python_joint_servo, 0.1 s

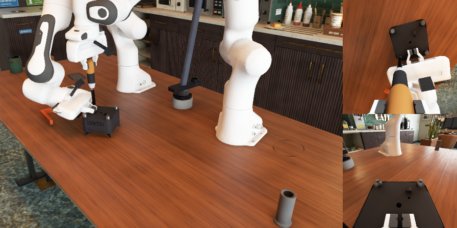R joints 2 38 15 119 58 78 26, 451 -55 854, -59 77 -25, 79 61 0, 5. L joints 27 10 25 118 -5 51 -12, 420 -95 1023, 1 -3 -100, 92 40 0, 34. Camera 975 980 1368, -61 -66 -43, -74 67 1
right.servo_j([0.039, 0.661, 0.264, 2.071, 1.021, 1.368, 0.457])
right.gripper.move(0.005)
left.servo_j([0.477, 0.170, 0.436, 2.065, -0.082, 0.890, -0.202])
left.gripper.move(0.034)

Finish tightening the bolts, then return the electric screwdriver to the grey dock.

right.servo_j([0.041, 0.668, 0.262, 2.071, 1.018, 1.358, 0.455])
right.gripper.move(0.008)
left.servo_j([0.477, 0.179, 0.435, 2.075, -0.086, 0.869, -0.206])
left.gripper.move(0.028)
